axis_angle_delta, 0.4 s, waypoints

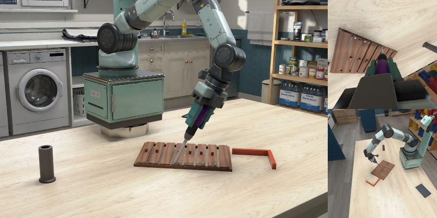R 467 -39 911, -30 -30 -91, -2 -95 32, 35. Camera 1345 -839 1243, -77 59 -24, 61 79 1

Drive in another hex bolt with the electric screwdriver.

position: -1.4 -1.5 1.6; rotation: 0.71 -0.71 0.01 10.5; gripper: 0.0
